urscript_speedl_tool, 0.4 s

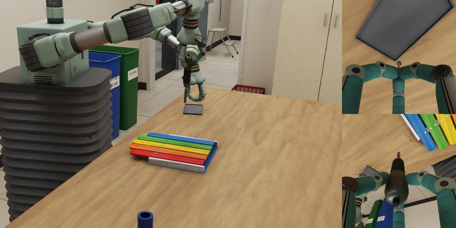R 73 332 1527, -3 97 24, -100 -2 -4, 28, tips 0 -25 144, 18 10 143, -18 10 143. L 154 596 1859, 21 97 -11, 41 2 91, 0, tips 0 7 133, 7 -4 133, -6 -4 132. Base. Camera 1421, 1 34 94, 100 -2 0

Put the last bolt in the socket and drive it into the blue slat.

speedl(in_tool([0.000, 0.000, 0.000, 0.00, 0.00, 0.00]), a=5) # right
rq_move(231) # right
set_thumb([0.000, 0.000, 0.000]) # right
set_index([0.000, 0.000, 0.000]) # right
set_middle([0.000, 0.000, 0.000]) # right
speedl(in_tool([-0.034, -0.091, -0.035, 0.12, -0.28, 2.03]), a=5) # left
rq_move(255) # left
set_thumb([0.000, 0.000, 0.000]) # left
set_index([0.000, 0.000, 0.000]) # left
set_middle([0.000, 0.000, 0.000]) # left
set_base([0.000, 0.000, 0.000])
